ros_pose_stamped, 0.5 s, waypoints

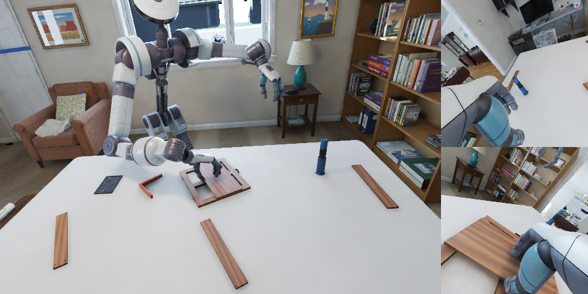R 611 -193 40, 6 13 -99, 32 94 14, 47, tips 21 24 153, 30 91 154, 6 91 154. L 660 245 335, 0 0 -100, -100 1 0, 45, tips 21 -25 153, 30 -91 155, 6 -91 154. Base. Camera 1423 -792 760, -66 57 -49, 68 72 -9
right_pose: {position: {x: 0.6113, y: -0.1934, z: 0.0396}, orientation: {x: 0.163, y: 0.984, z: 0.070, w: 0.018}}
right_gripper: {position: 0.0471}
right_thumb: {thumb_x: 0.0211, thumb_y: 0.0240, thumb_z: 0.1534}
right_index: {index_x: 0.0299, index_y: 0.0914, index_z: 0.1544}
right_middle: {middle_x: 0.0055, middle_y: 0.0915, middle_z: 0.1541}
left_pose: {position: {x: 0.6597, y: 0.2450, z: 0.3353}, orientation: {x: 0.703, y: -0.711, z: -0.001, w: 0.001}}
left_gripper: {position: 0.0451}
left_thumb: {thumb_x: 0.0210, thumb_y: -0.0252, thumb_z: 0.1534}
left_index: {index_x: 0.0297, index_y: -0.0907, index_z: 0.1546}
left_middle: {middle_x: 0.0060, middle_y: -0.0907, middle_z: 0.1541}
base: {forward: 0.0000, left: 0.0000, turn_left: 0.000}

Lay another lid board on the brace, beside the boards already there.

right_pose: {position: {x: 0.6099, y: -0.1959, z: 0.0515}, orientation: {x: 0.163, y: 0.984, z: 0.071, w: 0.018}}
right_gripper: {position: 0.0462}
right_thumb: {thumb_x: 0.0212, thumb_y: 0.0257, thumb_z: 0.1530}
right_index: {index_x: 0.0299, index_y: 0.0922, index_z: 0.1544}
right_middle: {middle_x: 0.0056, middle_y: 0.0915, middle_z: 0.1540}
left_pose: {position: {x: 0.6599, y: 0.2452, z: 0.3353}, orientation: {x: 0.703, y: -0.711, z: -0.001, w: 0.001}}
left_gripper: {position: 0.0456}
left_thumb: {thumb_x: 0.0209, thumb_y: -0.0246, thumb_z: 0.1533}
left_index: {index_x: 0.0297, index_y: -0.0909, index_z: 0.1546}
left_middle: {middle_x: 0.0060, middle_y: -0.0909, middle_z: 0.1542}
base: {forward: 0.0001, left: 0.0001, turn_left: 0.000}
